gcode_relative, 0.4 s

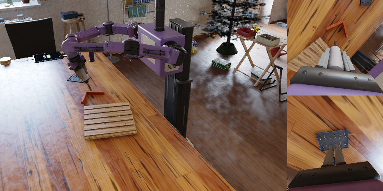R 534 -381 102, 0 0 -100, 78 -62 0, 9. L 572 21 234, -30 -17 -94, -81 -47 35, 37. Base. Camera 883 1519 987, -37 -77 -52, -90 43 0

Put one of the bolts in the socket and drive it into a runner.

T1 G91 G1 X11.7 Y-9.9 Z-45.7 A0.3 B0.0 C-5.7 S9.6
T2 G91 G1 X0.5 Y-0.3 Z-0.4 A0.0 B0.0 C0.0 S27.2
